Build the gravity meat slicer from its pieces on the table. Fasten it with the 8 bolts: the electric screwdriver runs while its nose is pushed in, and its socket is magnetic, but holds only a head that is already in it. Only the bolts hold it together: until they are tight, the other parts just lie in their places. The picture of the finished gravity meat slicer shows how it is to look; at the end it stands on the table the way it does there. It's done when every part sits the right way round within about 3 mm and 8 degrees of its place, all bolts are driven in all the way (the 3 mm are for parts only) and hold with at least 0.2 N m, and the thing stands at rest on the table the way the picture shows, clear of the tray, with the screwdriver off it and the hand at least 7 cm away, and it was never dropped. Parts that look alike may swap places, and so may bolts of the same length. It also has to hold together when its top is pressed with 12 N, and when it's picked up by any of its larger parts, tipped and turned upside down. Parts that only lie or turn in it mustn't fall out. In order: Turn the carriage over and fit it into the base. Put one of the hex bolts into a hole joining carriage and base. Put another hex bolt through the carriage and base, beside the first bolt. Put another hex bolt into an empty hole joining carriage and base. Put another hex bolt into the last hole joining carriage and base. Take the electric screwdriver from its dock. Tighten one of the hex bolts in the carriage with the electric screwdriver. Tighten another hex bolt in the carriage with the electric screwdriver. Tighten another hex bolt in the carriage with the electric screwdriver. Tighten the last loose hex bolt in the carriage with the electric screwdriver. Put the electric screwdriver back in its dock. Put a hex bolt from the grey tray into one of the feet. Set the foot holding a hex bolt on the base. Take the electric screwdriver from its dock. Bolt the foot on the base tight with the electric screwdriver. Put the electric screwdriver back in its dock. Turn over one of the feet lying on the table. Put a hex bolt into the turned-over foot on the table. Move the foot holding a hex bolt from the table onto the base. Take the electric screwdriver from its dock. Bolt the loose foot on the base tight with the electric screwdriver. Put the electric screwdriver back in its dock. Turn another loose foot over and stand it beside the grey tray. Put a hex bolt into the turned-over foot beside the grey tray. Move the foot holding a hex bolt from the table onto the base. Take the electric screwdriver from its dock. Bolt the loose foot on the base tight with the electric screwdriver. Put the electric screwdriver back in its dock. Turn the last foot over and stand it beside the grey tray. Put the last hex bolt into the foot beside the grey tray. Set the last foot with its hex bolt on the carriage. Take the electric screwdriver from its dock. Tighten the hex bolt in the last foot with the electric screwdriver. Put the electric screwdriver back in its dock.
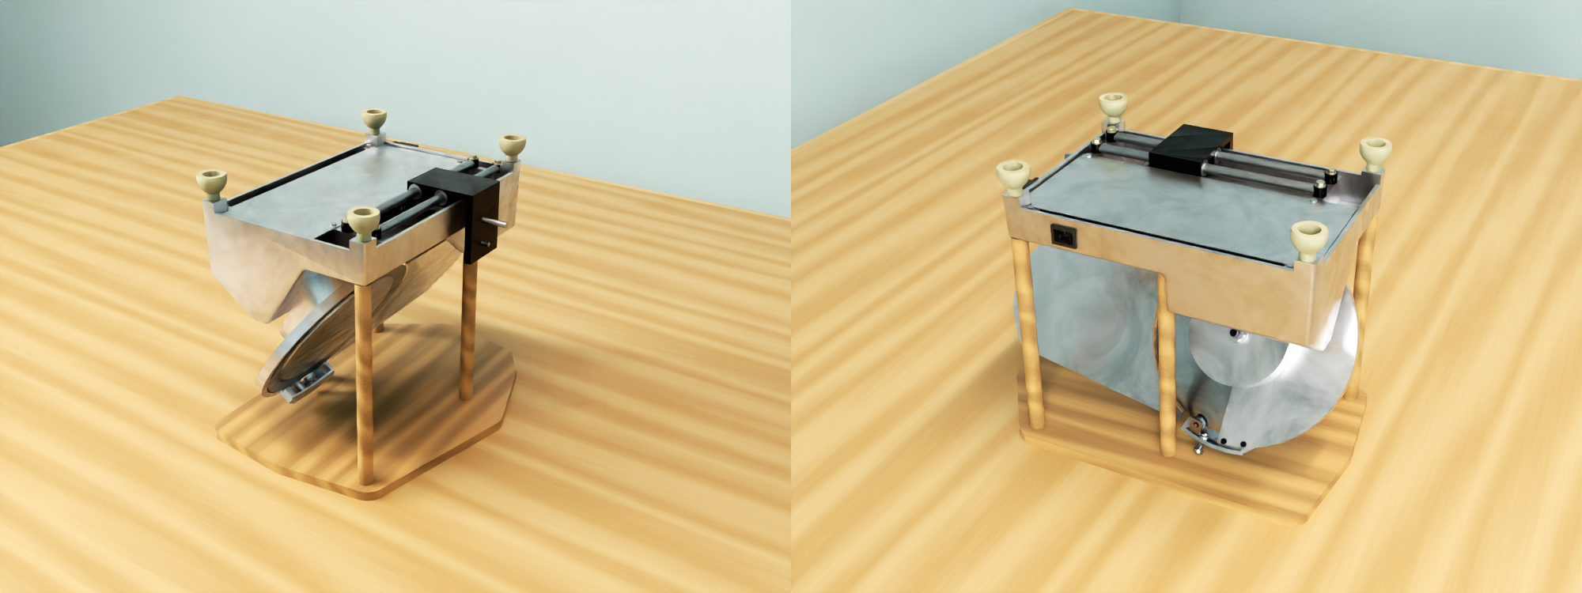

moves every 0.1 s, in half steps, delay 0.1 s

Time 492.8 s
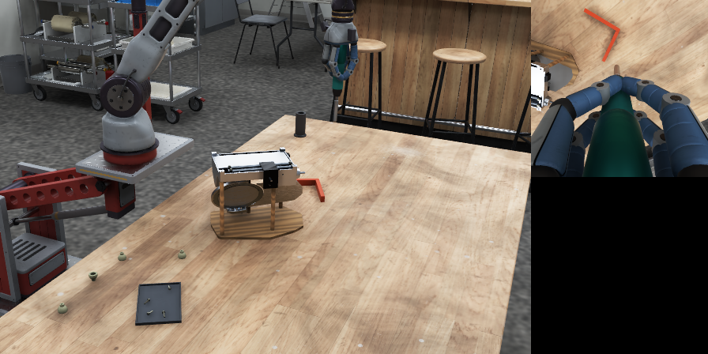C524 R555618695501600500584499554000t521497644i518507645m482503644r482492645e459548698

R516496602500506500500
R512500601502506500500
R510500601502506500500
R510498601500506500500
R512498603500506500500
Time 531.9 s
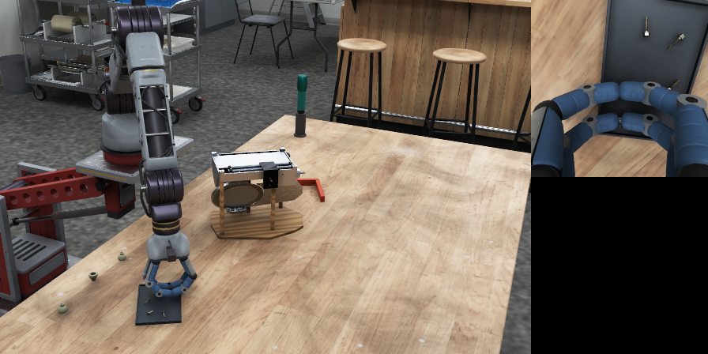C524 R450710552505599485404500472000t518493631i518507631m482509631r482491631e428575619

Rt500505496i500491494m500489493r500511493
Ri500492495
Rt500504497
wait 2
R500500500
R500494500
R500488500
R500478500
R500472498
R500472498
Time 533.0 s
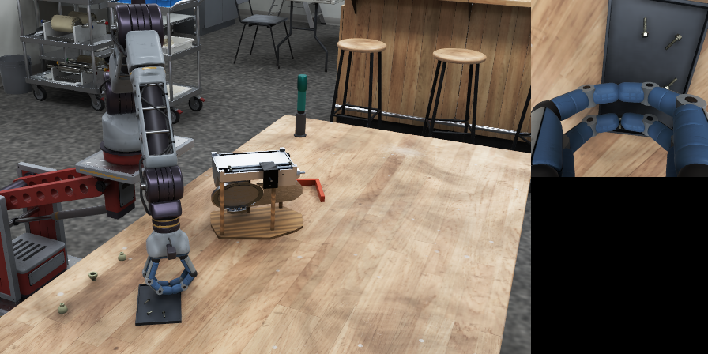C524 R450707552505599485404500472000t518494629i518505629m482509631r482491631e428573620

R500482498
R500492500
hold
hold
hold
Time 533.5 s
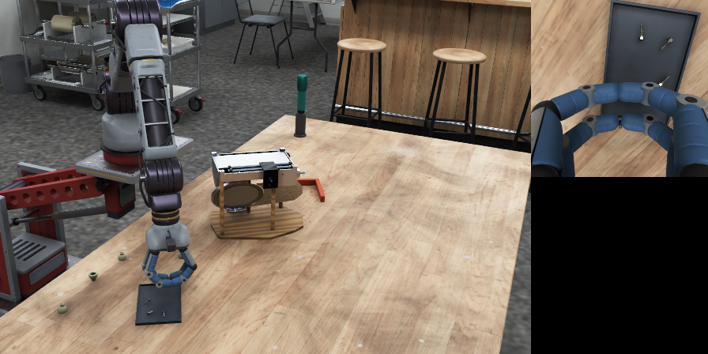C524 R450703552505599485404500472000t518494629i518505629m482509631r482491631e427572621

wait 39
R494498496498498500500
R489494491498496500500
R477486480496490500500
R470480468496484500500
R457474456492476497500
R452470450490470495500
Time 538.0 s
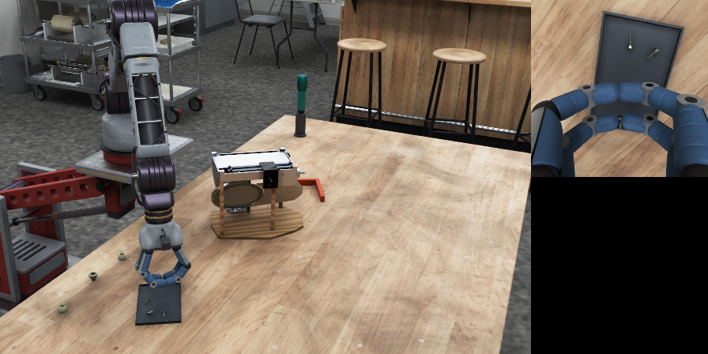C524 R446701548506598483406500466000t518494629i518505629m482509631r482491631e424571621

R444466445487468493500
R442466443485470491500
R440468449483470489500
R443468457481470486500
R444476472481470484500
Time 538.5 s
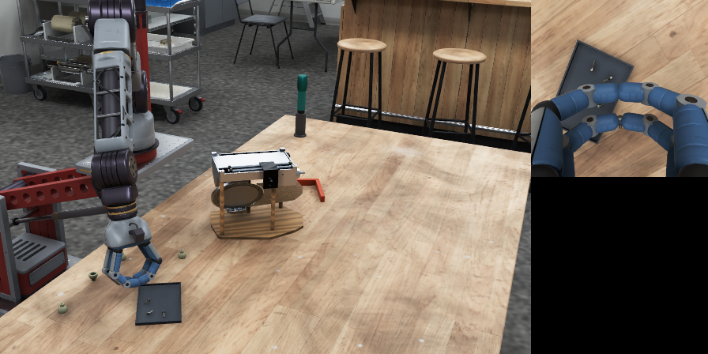C524 R433693534518595475418500443000t518494629i518505629m482509631r482491631e412570619

R441482483481472484500
R440492497481474482500
R439496507479474480500
R440502517480476478500
R444502524482476476500
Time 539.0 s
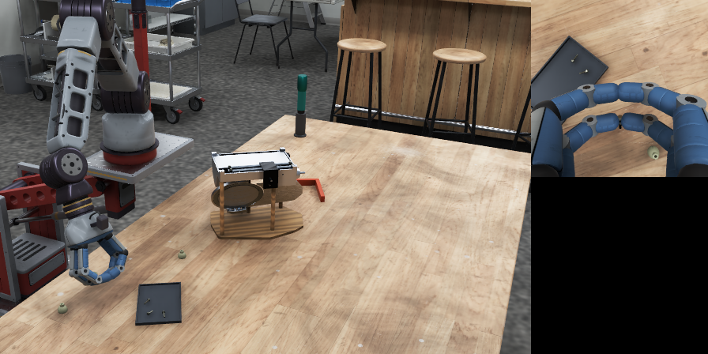C524 R418689531540585466436500423000t518494629i518505629m482509631r482491631e394569619

R455506531482478474500
R465508537482478474500
R476510544482478473500
R482510549484478473500
R488512551484480471500
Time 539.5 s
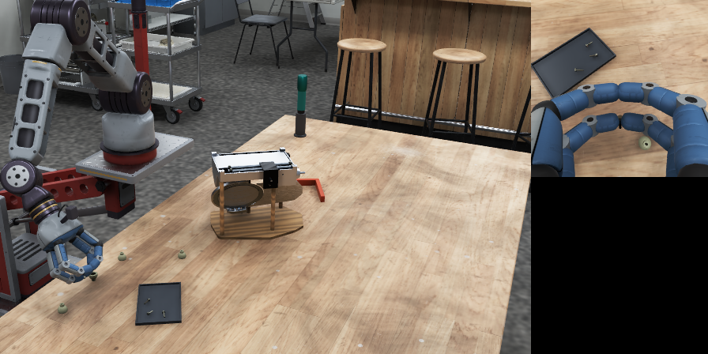C524 R409690540564568464451500413000t518494629i518505629m482509631r482491631e380573618

R490512553486480471500
R490510549486480469500
R490510549488480469500
R490510547489482467500
R492510548489482467500
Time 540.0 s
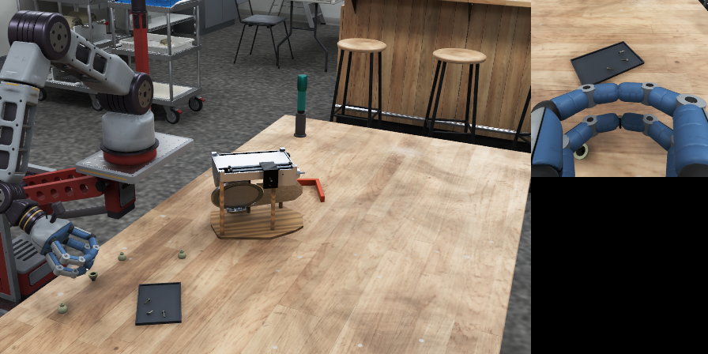C524 R407691553584544470467500406000t518494629i518505629m482509631r482491631e368583615

R492510546491482467500
R493510544493482467500
R493508536494486469500
R496508530494488475500
R496504520495492482500
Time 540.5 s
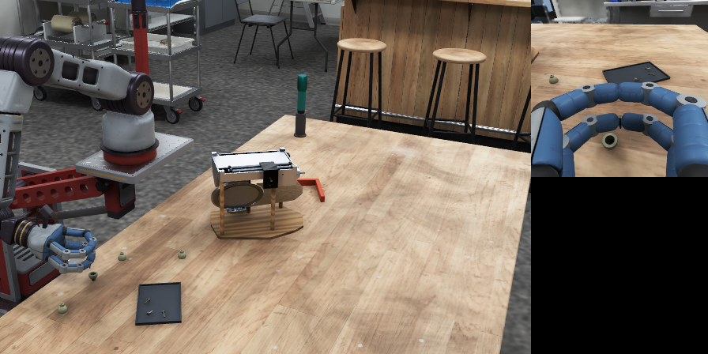C524 R405693564596518480480500402000t518494629i518505629m482509631r482491631e360597611

R499504514497494488500
hold
R500502502500498498500
hold
hold
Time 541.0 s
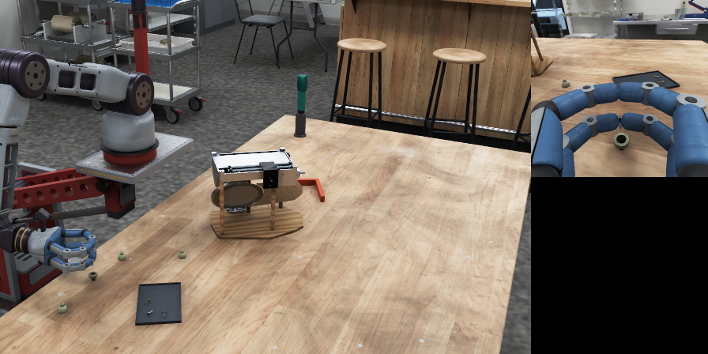C524 R405693566598510484483500401000t518494629i518505629m482509631r482491631e359600610

hold
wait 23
R500504500
R500510500
R500516498
R500520498
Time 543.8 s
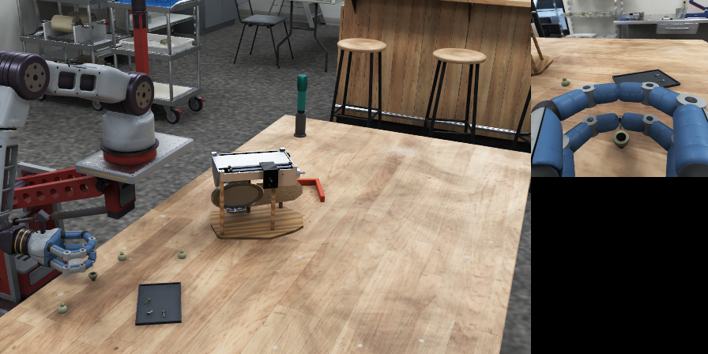C524 R405695566598510484484500401000t518494629i518505629m482509631r482491631e359602610

R502520500500500498500
R502518500
R500512500
hold
R500502500
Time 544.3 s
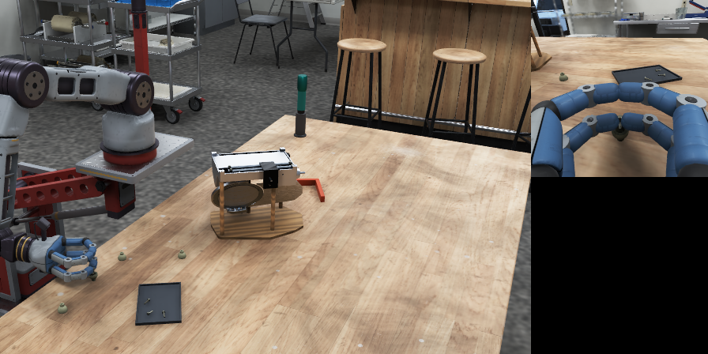C524 R405699566598509484484500401000t518494629i518505629m482509631r482491631e358605609

R500502500
hold
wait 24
R500502500
R500504500
R500506500
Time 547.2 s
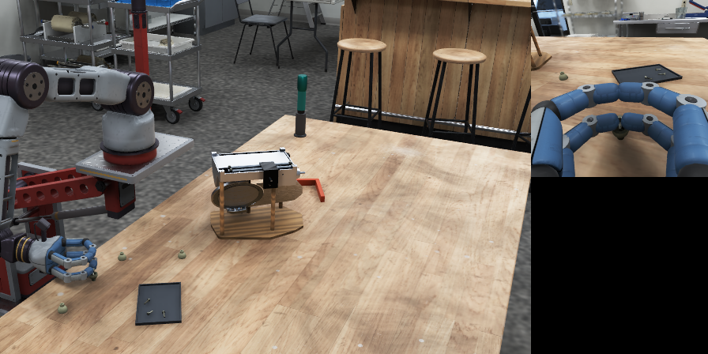C524 R405699566598509484484500401000t518494629i518505629m482509631r482491631e358606609

R500506500
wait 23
Rt500503499i500494497m500491495r500509495
Rt500502499i500496498m500492496r500507496
Rt500501499i500497498m500493496r500506496
Ri500498499m500494497r500506497
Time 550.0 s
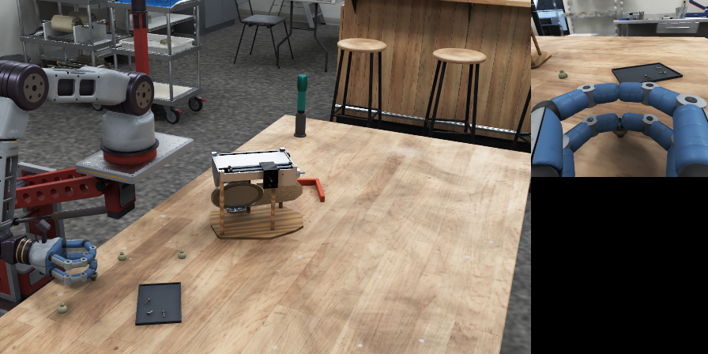C524 R405700566598509484484500401000t518493629i518505629m482509631r482491631e358606608

Rt500501499m500495497r500505497
Rt500501500i500498499
Rr500504498
Ri500499499m500496498
Rt500498500i500502500m500499498r500501498
Rt500492501i500509501m500506499r500494499
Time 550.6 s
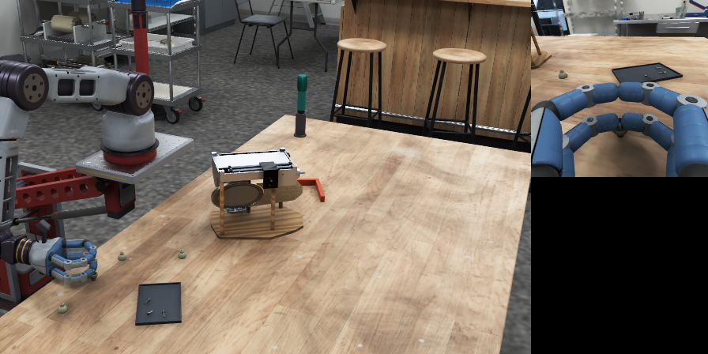C524 R405700566598509484484500401000t518492630i518506630m482509631r482491631e358606608

Rt500487501i500514501m500512500r500488500
Rt500488501i500514501m500513501r500487501
hold
Rm500504500
hold
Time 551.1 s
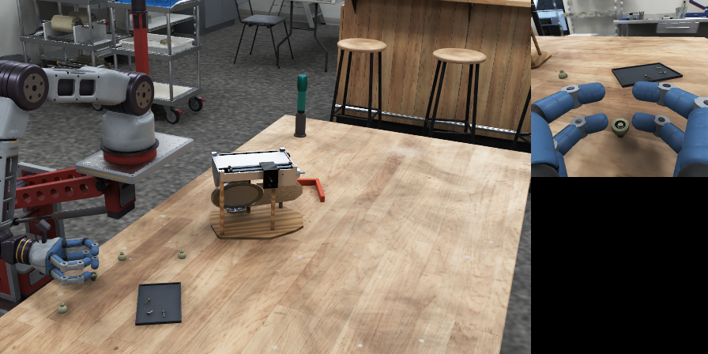C524 R405700566598509484484500401027t518478631i518522631m482522631r482478631e358606608

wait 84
R500500500500500502500t500501500i500499500m500499500r500501500
R502502500502500506500
R504502500503500512500
R506502498504500522500
R508504499504500530500
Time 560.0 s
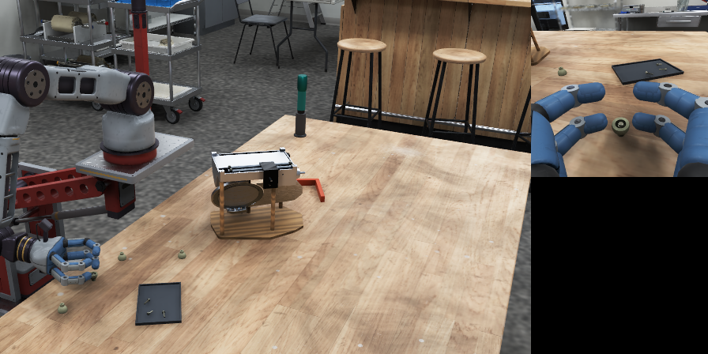C524 R406701566598515484484500401026t518479631i518521631m482521631r482479631e359604609

R508504499505500533500
R508506499505500533500
R508506499506500531500
R508508499504500526500
R504510498503500518500
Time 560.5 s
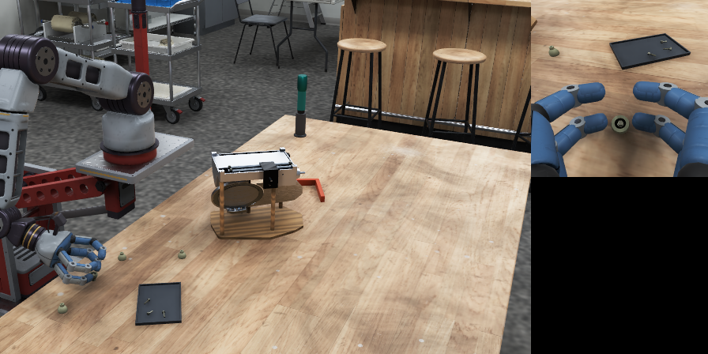C524 R408703566589543485483500401026t518479631i518521631m482521631r482479631e366590612

R502510498501500510500
R502508500
R500506500
hold
hold
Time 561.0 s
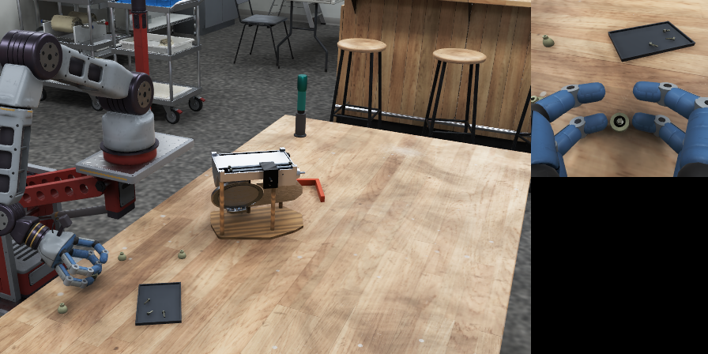C524 R408705565587547485483500401026t518479631i518521631m482521631r482479631e367590612

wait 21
Rt500503500i500497500m500497500r500503500
Rt500505500i500495500m500495500r500505500
Ri500495500m500495500r500505500
Rt500504500i500495500m500495500r500505500
Ri500495500m500499500r500501500
Rt500503500i500495500
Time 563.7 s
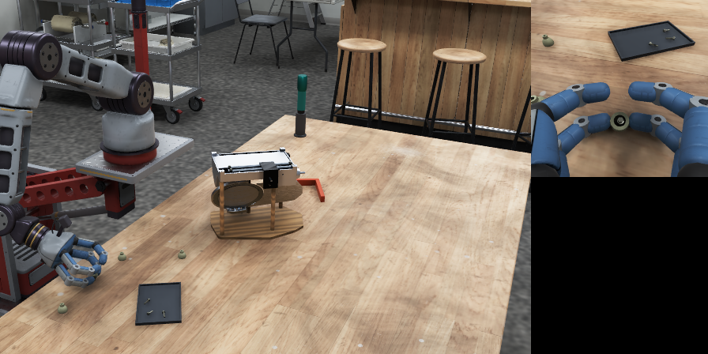C524 R408705565587547485483500401015t518485631i518515631m482517631r482483631e367590612

Rt500503499i500495500m500500499r500500499
Rt500504499i500495500
Rt500504500i500495500
Ri500495500
Rt500503500i500495500
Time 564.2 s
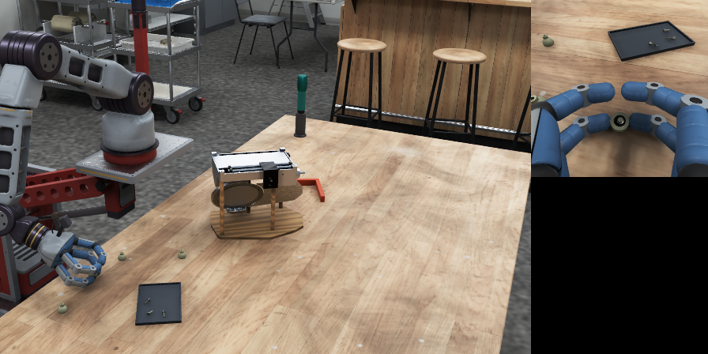C524 R408705565587547485483500401003t518490631i518508631m482517631r482483631e367590612

Rt500503500
Rt500503500
Rt500503500
Rt500504500
Rt500501498i500496497m500497498r500504498
Ri500494496m500495498r500505498
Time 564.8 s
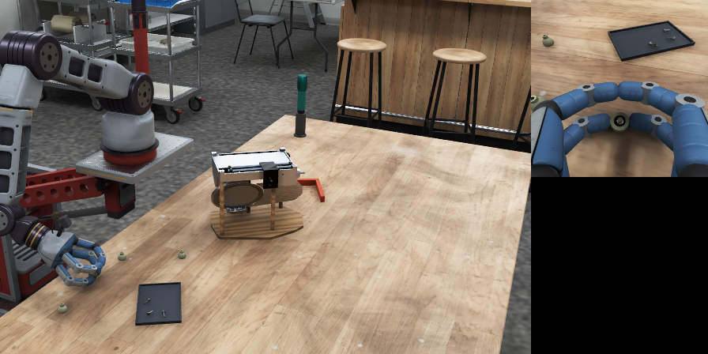C524 R408705565587547485483500401000t518493632i518506632m482517630r482483631e367590612

Rt500502497i500493496m500495498r500506498
hold
hold
hold
hold
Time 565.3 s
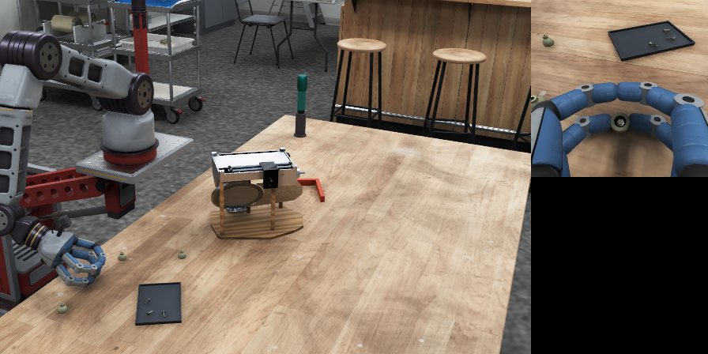C524 R408705565587547485483500401000t518492630i518504631m482516630r482484630e367590612

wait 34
R500498500
R500494500
R502490502
R502486502
R500480500
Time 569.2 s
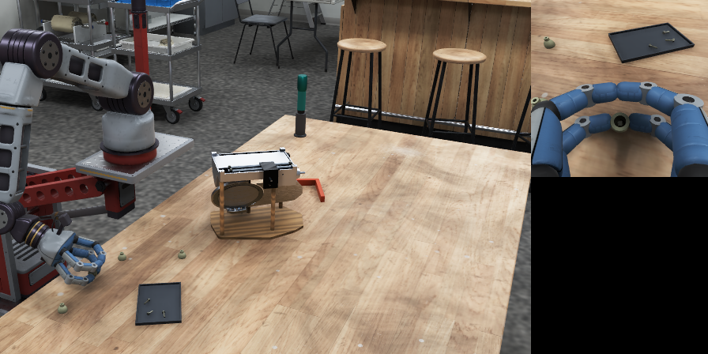C524 R408704566587547485483500401000t518492630i518504631m482516630r482484630e367589612

R500476500
R500478500
R500484500
R500490498
hold
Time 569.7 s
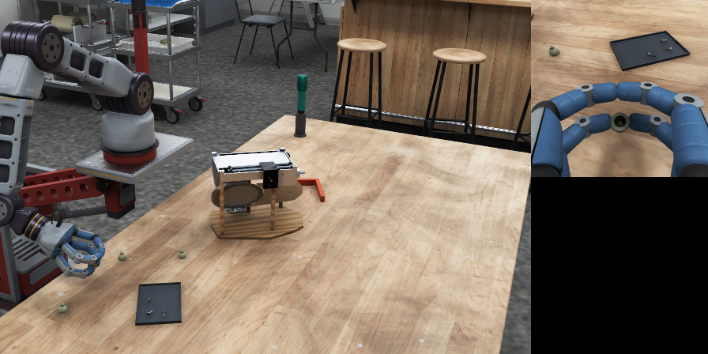C524 R408699566587547485483500401000t518492630i518504631m482516630r482484630e368585614

hold
hold
hold
hold
hold
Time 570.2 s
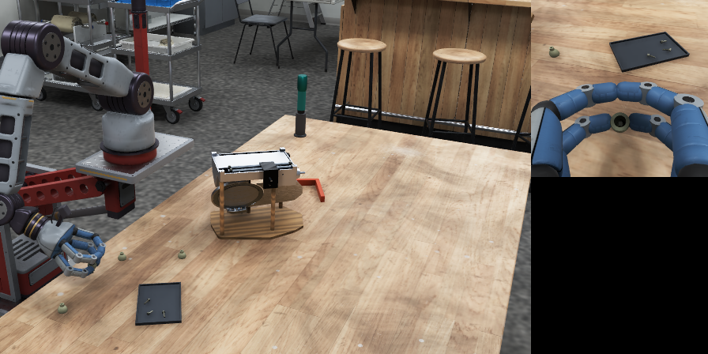C524 R408699566587547485483500401000t518492630i518504631m482516630r482484630e368584614

hold
hold
hold
hold
hold
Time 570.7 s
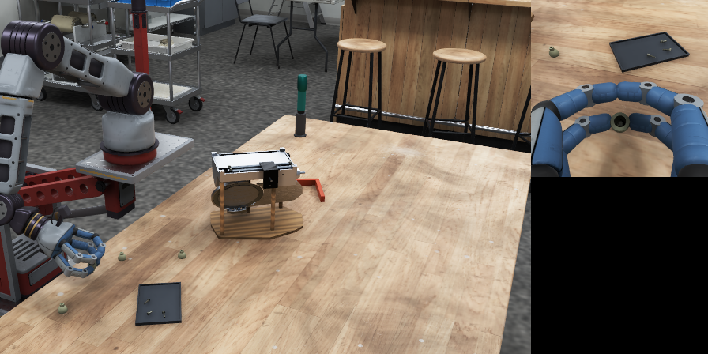C524 R408699566587547485483500401000t518492630i518504631m482516630r482484630e368584614

hold
hold
hold
hold
hold
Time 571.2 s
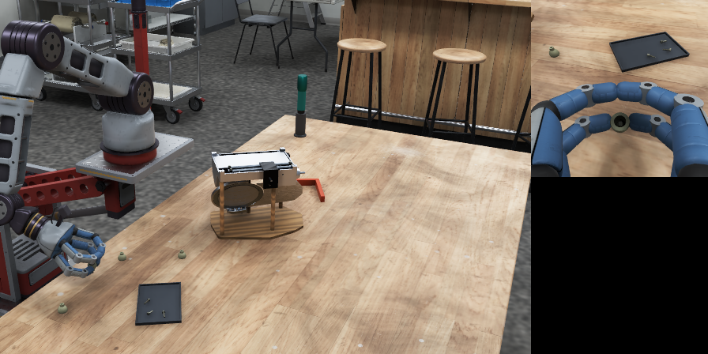C524 R408699566587547485483500401000t518492630i518504631m482516630r482484630e368584614

hold
hold
hold
hold
hold
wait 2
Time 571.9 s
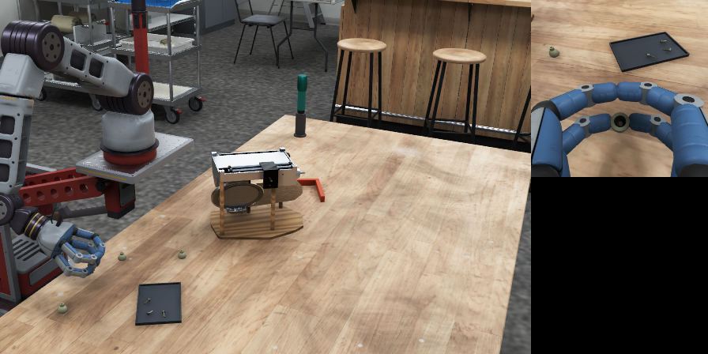C524 R408699566587547485483500401000t518492630i518504631m482516630r482484630e368584614

hold
hold
hold
hold
hold
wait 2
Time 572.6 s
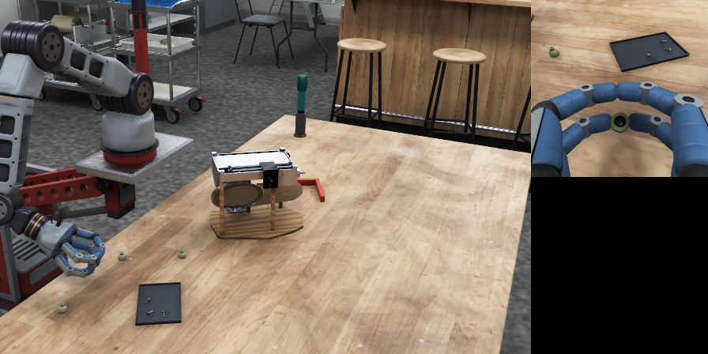C524 R408699566587547485483500401000t518492630i518504631m482516630r482484630e368584614

hold
hold
hold
hold
hold
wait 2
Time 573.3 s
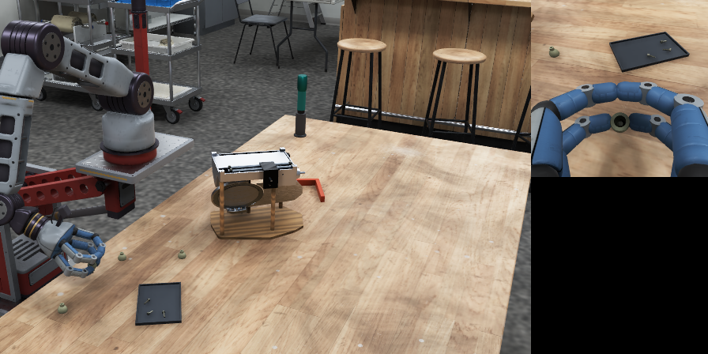C524 R408699566587547485483500401000t518492630i518504631m482516630r482484630e368584614

hold
hold
hold
hold
hold
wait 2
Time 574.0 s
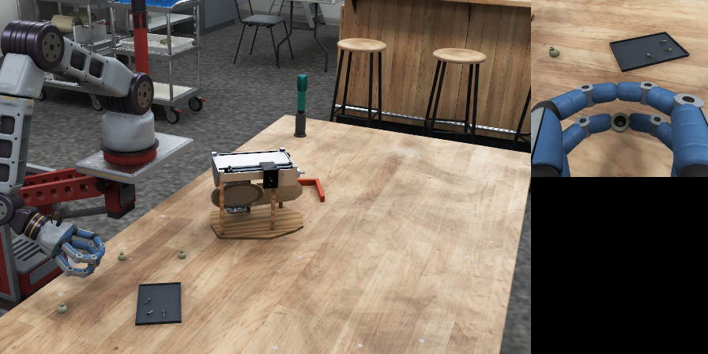C524 R408699566587547485483500401000t518492630i518504631m482516630r482484630e368584614

hold
hold
hold
hold
hold
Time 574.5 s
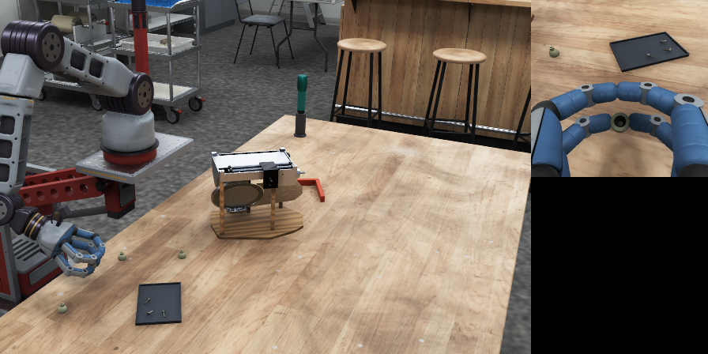C524 R408699566587547485483500401000t518492630i518504631m482516630r482484630e368584614

hold
hold
hold
hold
hold
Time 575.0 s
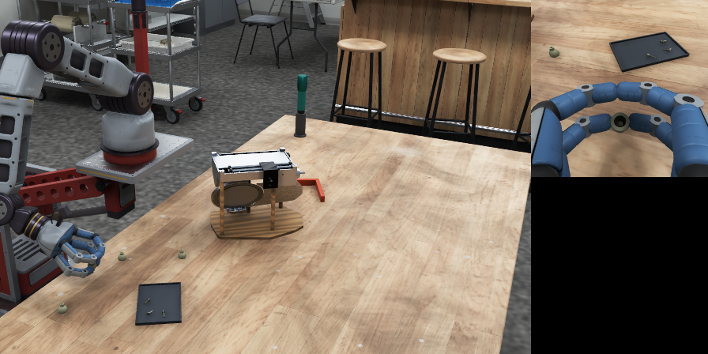C524 R408699566587547485483500401000t518492630i518504631m482516630r482484630e368584614

hold
hold
hold
hold
hold
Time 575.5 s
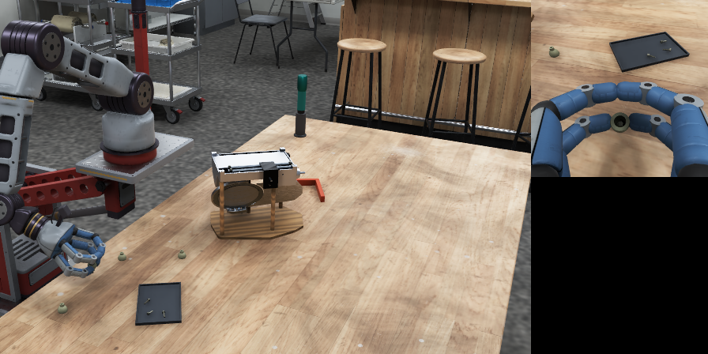C524 R408699566587547485483500401000t518492630i518504631m482516630r482484630e368584614

hold
hold
hold
hold
hold
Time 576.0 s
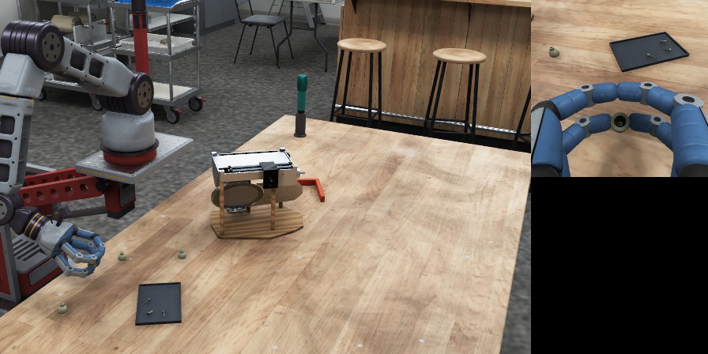C524 R408699566587547485483500401000t518492630i518504631m482516630r482484630e368584614

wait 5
R500500502500498500500
R500496504500496500500
R501490510500490500500
R503480516500482500500
R506472523500474500500
R508466529500468500500
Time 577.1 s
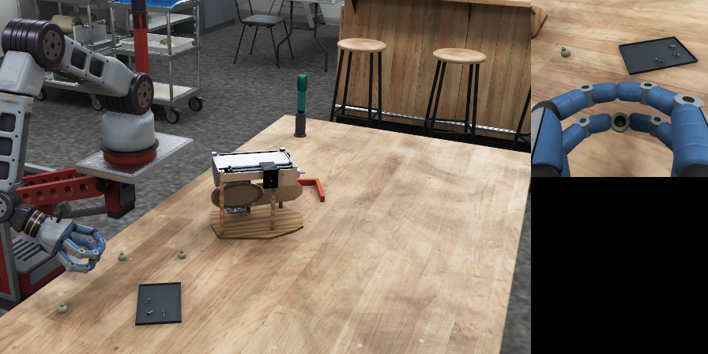C524 R409695569588547495495499400000t518492630i518504631m482516630r482484630e369583615

R509462535500462500500
R509458537500460500500
R511456537502458500500
R511456535502458500500
R511456535500458498500
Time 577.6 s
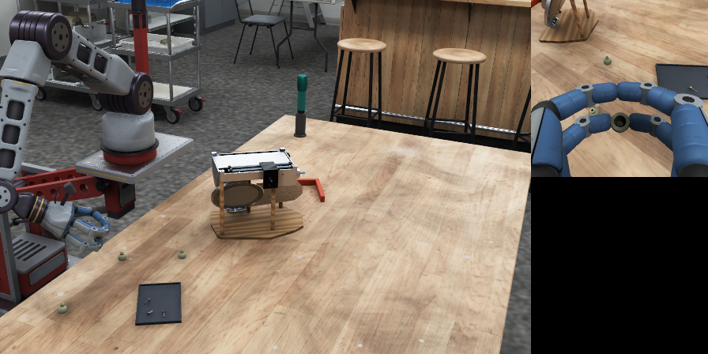C524 R411686578585547522525500403000t518492630i518504631m482516630r482484630e373579616

R511456537500458498500
R511456537500458500500
R511454537500458500500
R511454539502458500500
R513454539502458500500
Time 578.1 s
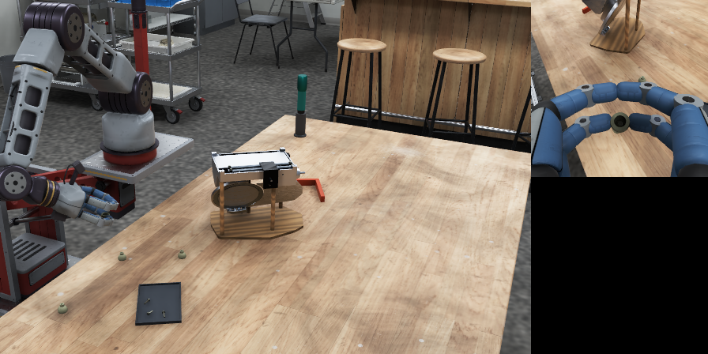C524 R413673589570547553561500421000t518492630i518504631m482516630r482484630e382573618

R513454539500458500500
R513454537500458498500
R513454537502458498500
R511456539502458500500
R511456539500458500500
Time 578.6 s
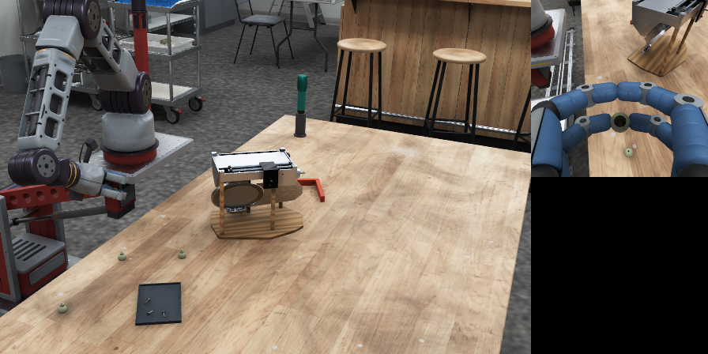C524 R415663599549547573583500444000t518492630i518504631m482516630r482484630e390568620

R511456539500458500500
R513458539502458500500
R515458541502456500500
R519460542500456500500
R523464542500458500500
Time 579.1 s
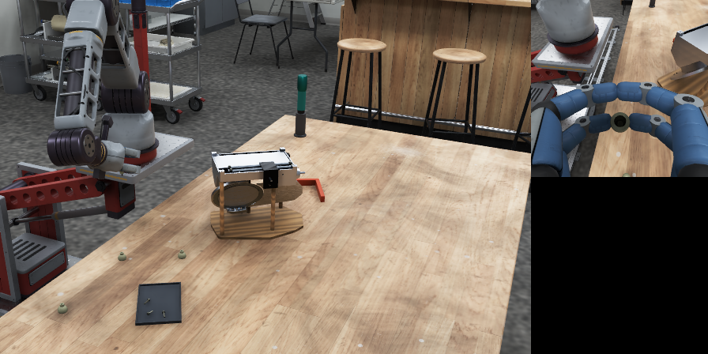C524 R418652610519547586598500479000t518492630i518504631m482516630r482484630e402561626

R527470542502458500500
R533476543502456500500
R539482543500456500500
R543486544500458500500
R547492542500458500500
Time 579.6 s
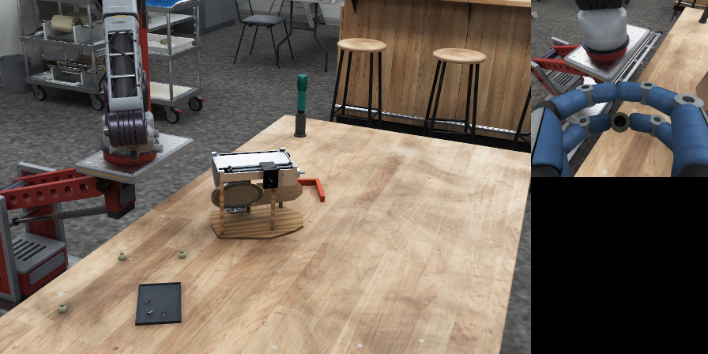C524 R424645621486547587599500516000t518492630i518504631m482516630r482484630e415555635

R549498542500460500500
R551502542500460500500
R549500542500460500500
R551500542500458500500
R549500542500458500500
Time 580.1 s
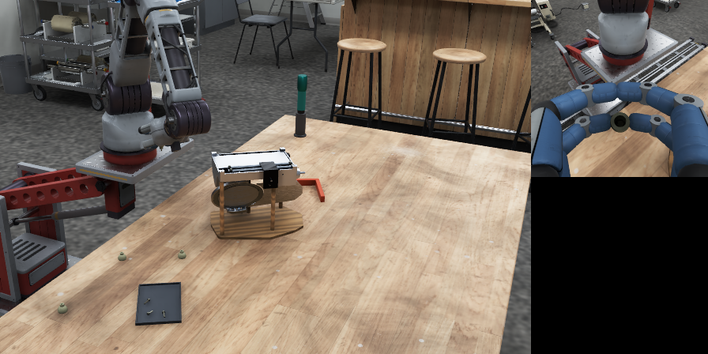C524 R436645631456547576587500550000t518492630i518504631m482516630r482484630e429552643

R551504544500460500500
R549502544500460500500
R549500544500460500500
R551498544500460500500
R551498544500458500500
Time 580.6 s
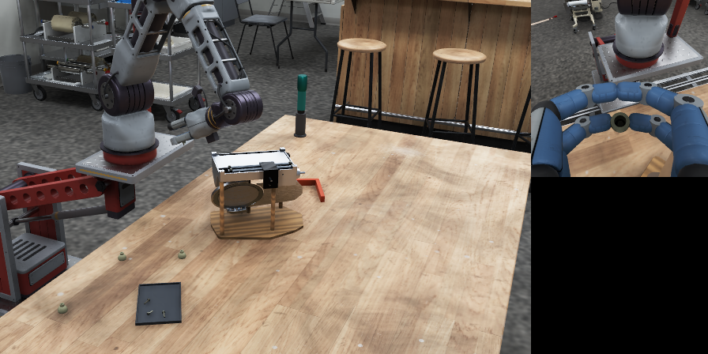C524 R447645642431547556563500578000t518492630i518504631m482516630r482484630e442550655

R553500542500458500500
R551502536500458500500
R554504532500460500500
R556504528500458500500
R558504525500458500500
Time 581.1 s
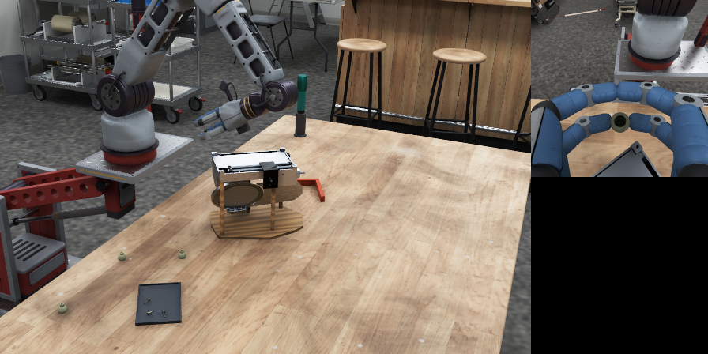C524 R462645651415547524527501596000t518492630i518504631m482516630r482484630e456551670

R559504519502458500500
R561504515502458500500
R561506513500458500500
R561508511500458500500
R559508509500460500500
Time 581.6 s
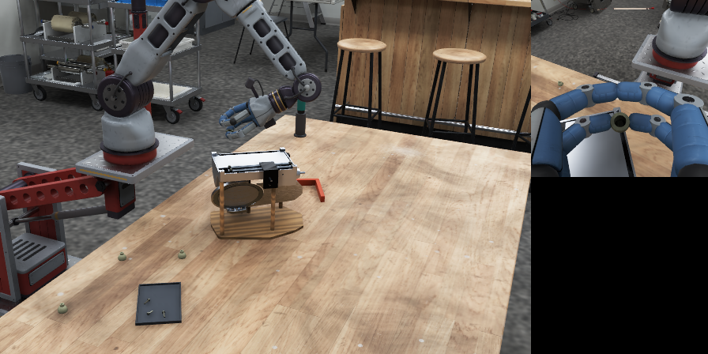C524 R477647654412546491490500600000t518492630i518504631m482516630r482484630e465555681

R559504511500460498500
R559504511500458500500
R557504511500458500500
R557506511500458500500
R557504511498458498500
